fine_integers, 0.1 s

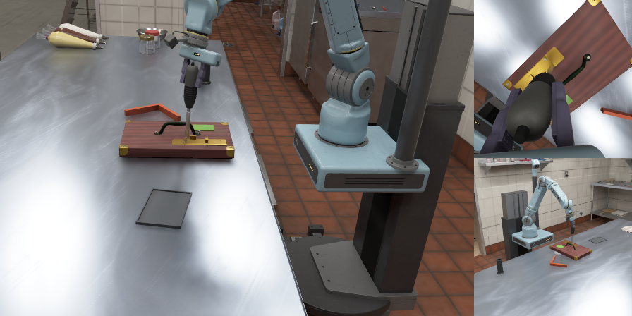R 549 104 210, 23 21 -95, 86 -51 9, 33. Base. Camera 579 1364 586, -13 -89 -43, -99 11 7
54907,10411,21001,-26280,-15194,-4727,3348,0,0,0

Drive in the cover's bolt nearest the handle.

54861,10389,21066,-26247,-15198,-4718,0,-1,-14,0
